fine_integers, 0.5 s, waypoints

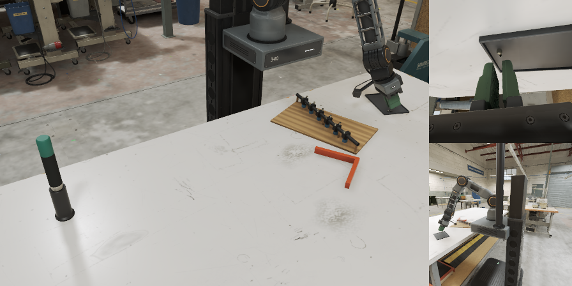R 545 200 38, 28 39 -88, -91 41 -11, 9. Base. Camera 1317 -970 732, -71 41 -57, 50 86 -1
54518,20042,3825,-14770,22125,2333,906,0,0,0

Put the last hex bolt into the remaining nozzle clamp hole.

54425,19991,3204,-14755,22152,2336,953,1,0,2
